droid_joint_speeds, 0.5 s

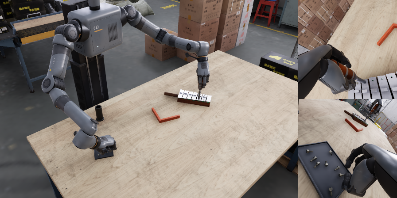R joints 18 45 -11 68 90 -84 -88, 508 -375 22, -3 11 -99, 16 98 11, 3, tips 17 32 108, 25 60 109, 6 44 75, -13 40 67. L joints 25 45 -18 92 64 -68 -25, 628 283 156, 1 3 -100, -71 70 1, 32, tips 17 -22 123, 26 -70 124, 6 -71 125, -13 -41 61. Torso joints 703. Base. Camera 1245 -891 991, -53 60 -59, 75 66 -1

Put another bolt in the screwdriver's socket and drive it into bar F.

[0.00, 0.00, 0.00, 0.00, 0.00, 0.00, 0.00, 0.97, 0.000, 0.000, 0.000, 0.000, 0.000, 0.000, 0.000, 0.000, 0.000, 0.000, 0.000, 0.000, 0.02, -0.02, 0.01, -0.06, 0.05, 0.00, -0.03, 0.68, 0.000, 0.000, 0.000, 0.000, -0.001, 0.002, 0.000, 0.000, 0.000, 0.000, 0.002, 0.008, 0.000, 0.000, 0.000, 0.000]
